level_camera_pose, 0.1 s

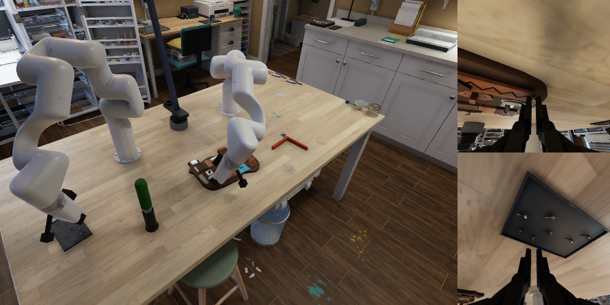R -514 772 568, 6 96 29, -98 0 21, 8. L -35 776 775, -44 88 19, -41 0 -91, 6. Camera 826, 2 63 78, 100 -2 0
R372693392506596529402500521008 L491694444456588519459500409006

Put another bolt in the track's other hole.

R372693392506596529402500521009 L491694444456588519459500409021
